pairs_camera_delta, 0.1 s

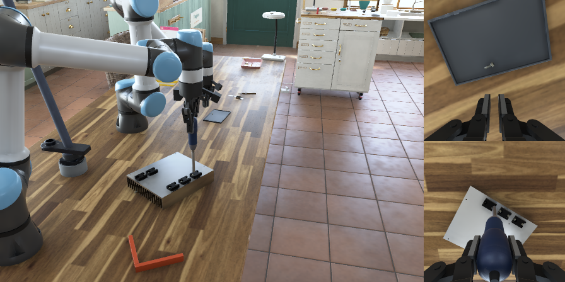R -65 -56 1259, 0 89 45, -22 44 -87, 34. L -31 -197 1960, 0 89 46, -61 36 -70, 10. Camera 781, 0 -89 -46

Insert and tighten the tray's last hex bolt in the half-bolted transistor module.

R: position x=-1 y=+0 z=+1 grip=-10 | L: position x=+1 y=+1 z=+0 grip=-4
